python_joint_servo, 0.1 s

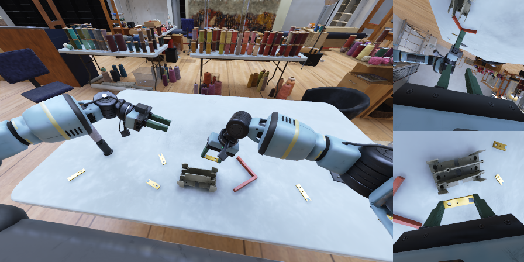R joints 98 24 -87 92 84 -69 68, 501 -12 120, 0 35 -94, 2 94 35, 67. L joints 98 58 -83 93 -29 55 -70, 518 169 267, 0 -94 -34, 98 7 -20, 32. Torso joints 439. Base. Head 7 45. Camera 176 11 594, 70 9 -70, 13 -99 0
right.servo_j([1.714, 0.413, -1.521, 1.603, 1.474, -1.202, 1.183])
right.gripper.move(0.067)
left.servo_j([1.719, 1.007, -1.450, 1.626, -0.503, 0.959, -1.215])
left.gripper.move(0.032)
torso.move(0.439)
base.move(0.000, 0.000, 0.000)
head.move(0.129, 0.781)

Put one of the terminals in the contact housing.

right.servo_j([1.780, 0.295, -1.614, 1.566, 1.423, -1.373, 1.301])
right.gripper.move(0.057)
left.servo_j([1.811, 1.099, -1.541, 1.640, -0.582, 1.038, -1.095])
